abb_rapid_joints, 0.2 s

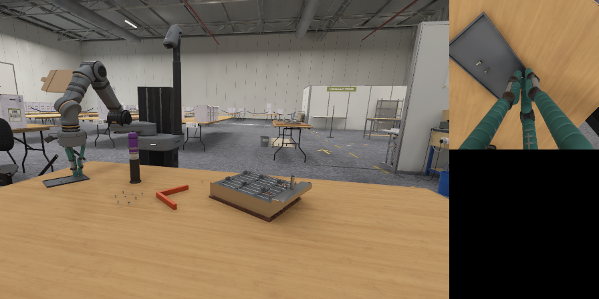R joints 29 -31 29 116 -19 48 -162, 503 -86 778, -10 -7 -99, -39 -92 11, 10. Torso joints 632. Base. Camera 1300 749 1086, -96 -18 -19, -19 98 2
MoveAbsJ [28.9,-31.1,29.4,115.5,-18.8,47.5,-162.4], vmax, fine, tool0;
g_MoveTo 9.7;
Set_torso [631.8];
Set_base [0.0,0.0,0.0];

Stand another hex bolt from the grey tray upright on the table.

MoveAbsJ [28.9,-31.0,29.1,115.4,-18.9,48.1,-162.6], vmax, fine, tool0;
g_MoveTo 8.7;
